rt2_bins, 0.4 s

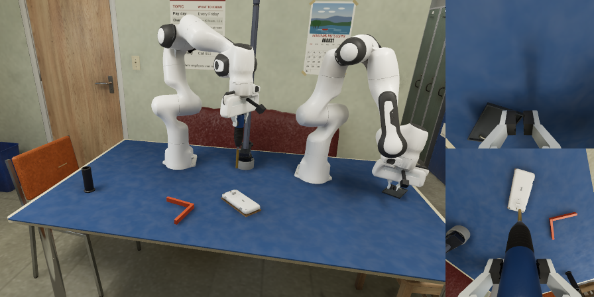R 382 3 363, 1 0 -100, 87 -50 1, 37. L 224 676 71, -2 -13 -99, -10 -99 13, 8. Camera 1489 128 681, -92 -16 -36, -18 98 2

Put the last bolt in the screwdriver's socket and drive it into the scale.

0 128 128 128 128 128 128 169 71 166 126 143 129 173 226
